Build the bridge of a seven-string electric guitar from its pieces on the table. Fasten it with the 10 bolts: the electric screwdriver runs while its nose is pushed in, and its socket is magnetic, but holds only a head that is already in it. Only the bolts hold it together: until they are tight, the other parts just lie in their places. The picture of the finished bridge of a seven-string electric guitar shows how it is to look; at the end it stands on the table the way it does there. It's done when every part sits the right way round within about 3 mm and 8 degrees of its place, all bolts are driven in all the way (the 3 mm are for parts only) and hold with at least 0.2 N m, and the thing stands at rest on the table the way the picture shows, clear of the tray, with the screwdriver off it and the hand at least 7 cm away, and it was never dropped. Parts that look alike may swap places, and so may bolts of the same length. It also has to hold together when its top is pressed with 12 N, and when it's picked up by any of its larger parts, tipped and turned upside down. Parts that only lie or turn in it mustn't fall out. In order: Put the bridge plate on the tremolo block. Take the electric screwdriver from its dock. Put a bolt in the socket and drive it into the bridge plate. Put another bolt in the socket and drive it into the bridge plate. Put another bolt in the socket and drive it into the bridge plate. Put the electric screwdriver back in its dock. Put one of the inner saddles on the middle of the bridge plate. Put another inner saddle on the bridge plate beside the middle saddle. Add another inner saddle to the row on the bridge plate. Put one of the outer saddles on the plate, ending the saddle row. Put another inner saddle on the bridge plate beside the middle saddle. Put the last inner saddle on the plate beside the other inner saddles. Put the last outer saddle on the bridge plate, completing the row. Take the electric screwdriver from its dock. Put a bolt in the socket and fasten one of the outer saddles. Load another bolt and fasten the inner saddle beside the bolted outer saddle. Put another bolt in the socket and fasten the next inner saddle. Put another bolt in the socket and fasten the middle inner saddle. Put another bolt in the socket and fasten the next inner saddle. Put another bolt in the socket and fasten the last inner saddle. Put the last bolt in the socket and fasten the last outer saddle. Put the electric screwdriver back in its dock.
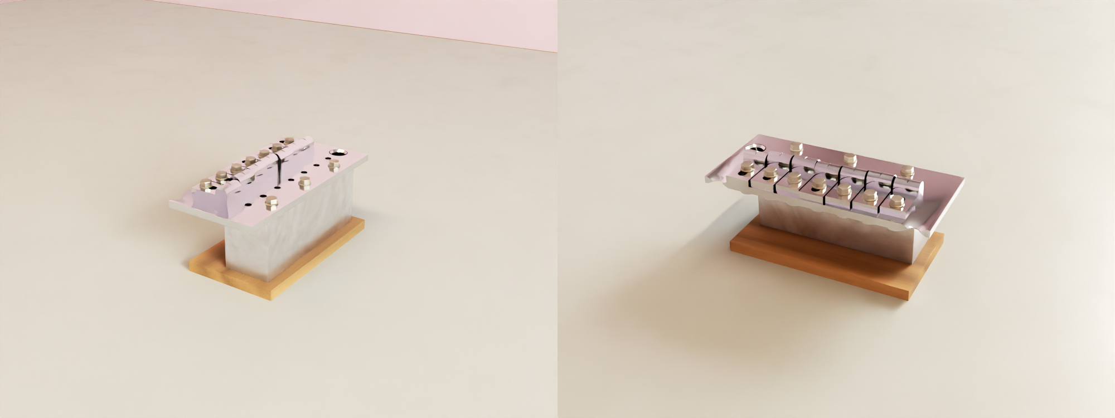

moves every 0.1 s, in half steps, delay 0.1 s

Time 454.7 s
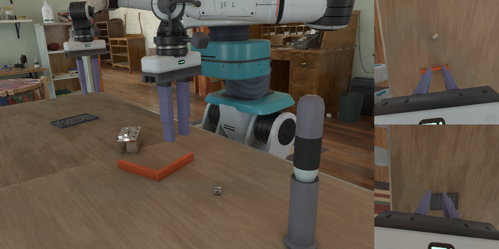C518 R417557518500600500418500443035e426475590 L495563404500600500436500423035e568498403

L564526437499456498500
L560534445500458500500
L551544454500462500500
L539550461499468498500
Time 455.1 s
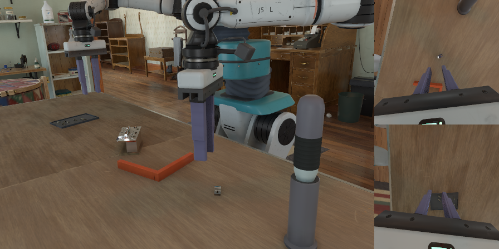C518 R417557518500600500418500443035e426475590 L509570389500600500468500405035e583499404

L527548472499476498500
L520538479500482500500
L512526489498490501500
L507516496498496501500
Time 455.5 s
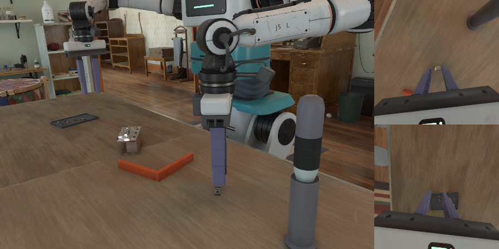C518 R417557518500600500418500443035e426475590 L514579384501600500482500402035e586500405

hold
hold
hold
hold
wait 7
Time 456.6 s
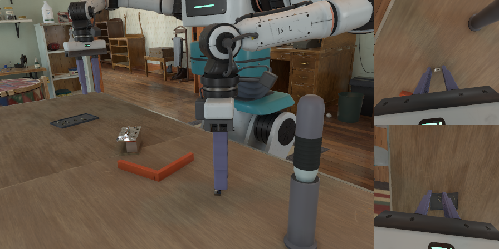C518 R417557518500600500418500443035e426475590 L514580384501600499483499402035e586500405

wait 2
L500502500
L500508500
L502514499
L503520501
L501522502
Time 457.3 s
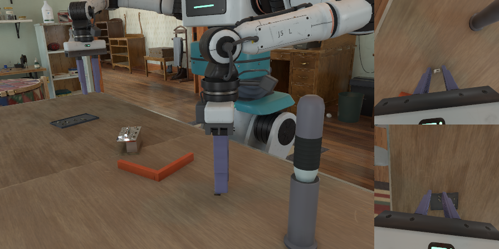C518 R417557518500600500418500443035e426475590 L515582384501600499483499402035e586501405

L501518502
L501510502
L500504500
hold
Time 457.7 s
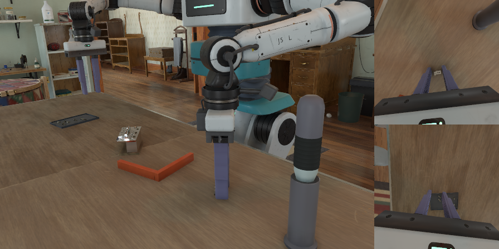C518 R417557518500600500418500443035e426475590 L515585385501600499482499402035e586502405

L500500500500498500465
hold
hold
hold
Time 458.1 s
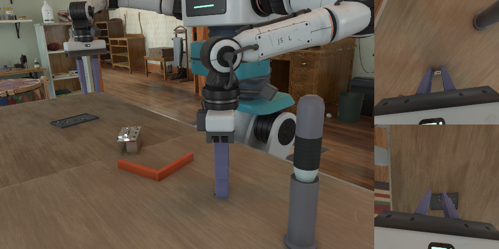C518 R417557518500600500418500443035e426475590 L515585385501600499483499401024e586502405

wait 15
L498496501500502500500
L497490502
L493480507500506500500
L487470513500512500500
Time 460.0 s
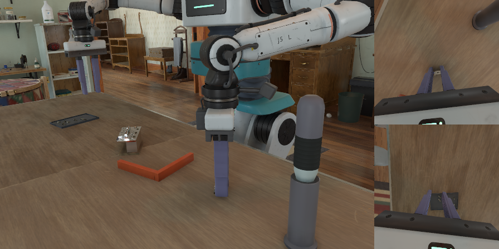C518 R417558518500600500418500443035e426475590 L514584385501600499482499402023e585502405

L479458519500520500500
L471446525502526499500e481484493
L460442534502534499500
L453446541500540500500
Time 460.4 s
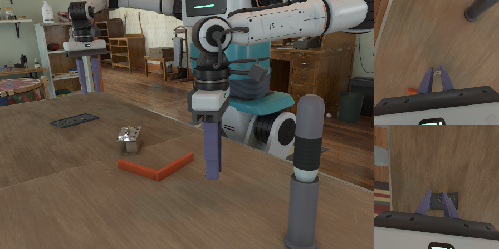C518 R417558518500600500418500443035e426475590 L510575389501600499469500405023e583500404

L443458551500544500500
L436470555500546500500
L432482563500546500500
L431488569500544500500
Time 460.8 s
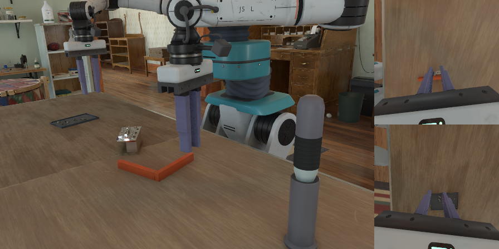C518 R417557518500600500418500443035e426475590 L496565401500600499436500423023e569499403

L430494572500544500500e425500507
L429496570500544500500
L427498567501544502500
L427500564501546502500
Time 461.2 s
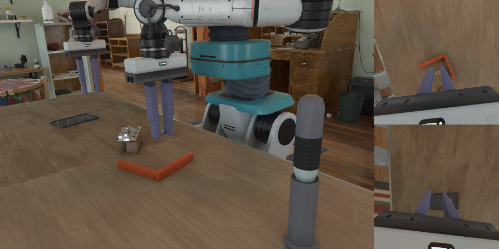C518 R417557518500600500418500443035e426475590 L480563417501600499414500449023e552500406

L426502565501546502500
L428506568498544501500
L437512560498538501500
L447516546501534502500e446500527
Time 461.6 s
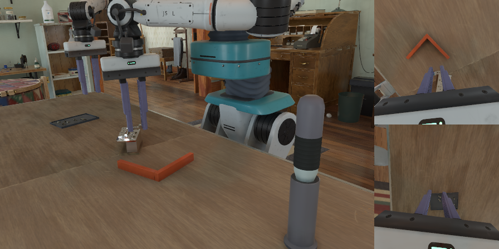C518 R417558518500600500418500443035e426475590 L465565431500600499402500481023e535501413

L459520532501526502500
L470518523499520503500
L482514512499512503500
L492512506
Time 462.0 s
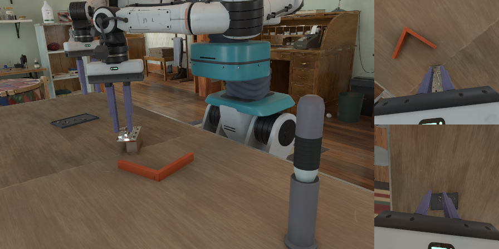C518 R417557518500600500418500443035e426475590 L456568438500600499400500500023e528502417

L497508502500502500500
L500502500
hold
hold
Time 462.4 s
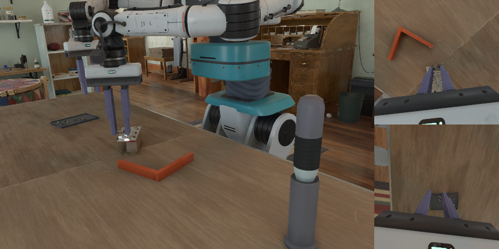C518 R417557518500600500418500443035e426475590 L456570438499600499400499501023e528502417

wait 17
L500502500
L499506498
L499510498
L500514500
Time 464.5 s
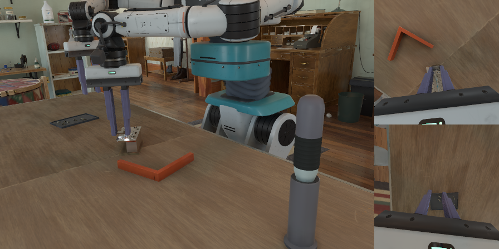C518 R417558518500600500418500443035e426475590 L456571438499600499400499501023e528503417

L500514500
L500512500
L498510501
L500508500
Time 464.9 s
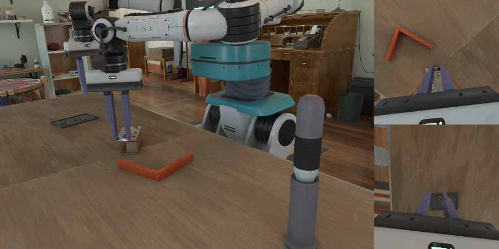C518 R417557518500600500418500443035e426475590 L456574438499600499400499501023e528504418

L500504500
L500504500501500502500
hold
L500504500
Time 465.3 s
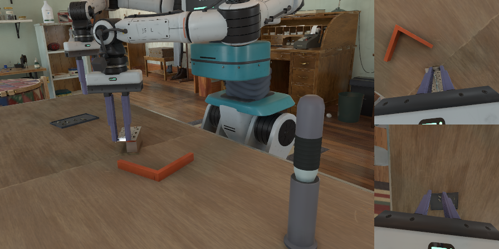C518 R417557518500600500418500443035e426475590 L456574438499600499400499501023e528504418

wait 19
L500504500500500500514
L498502501500500500506
hold
hold
hold
